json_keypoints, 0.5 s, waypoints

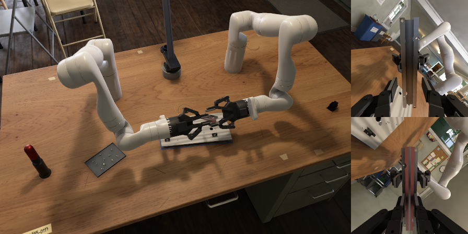R 490 -23 194, 3 100 -2, -70 4 71, 16. L 469 23 171, 0 -100 -1, -71 0 71, 51. Camera 1155 -357 1109, -60 20 -77, 31 95 0
{"right": {"points": [486.8, -143.0, 196.4, 502.8, -23.7, 181.2, 477.7, -22.4, 206.4]}, "left": {"points": [469.3, 143.1, 172.0, 443.8, 23.1, 196.6, 494.2, 23.2, 146.2]}}

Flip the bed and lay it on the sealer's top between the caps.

{"right": {"points": [475.8, -183.1, 222.9, 490.1, -75.7, 169.3, 466.9, -68.6, 185.2]}, "left": {"points": [470.3, 303.2, 213.5, 443.2, 181.1, 207.1, 496.8, 192.5, 161.4]}}
